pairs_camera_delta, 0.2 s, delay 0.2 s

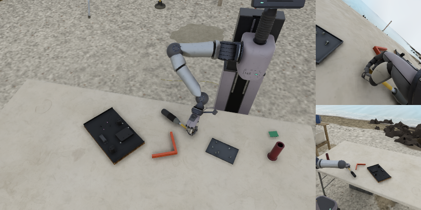R 194 159 1332, 10 82 57, -68 47 -56, 0, tips 15 34 90, 16 45 91, 6 37 57, -8 35 51. Base. Camera 1125, -1 -65 -76

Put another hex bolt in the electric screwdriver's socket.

position x=+2 y=-1 z=+0 rotation rx=+3.9 ry=+5.3 rz=-4.8 thumb thumb_x=-1 thumb_y=+1 thumb_z=-1 index index_x=+0 index_y=-2 index_z=-1 middle middle_x=+0 middle_y=+0 middle_z=+0 ring ring_x=+0 ring_y=+0 ring_z=-1 | base forward=+0 left=+0 turn_left=+0.0
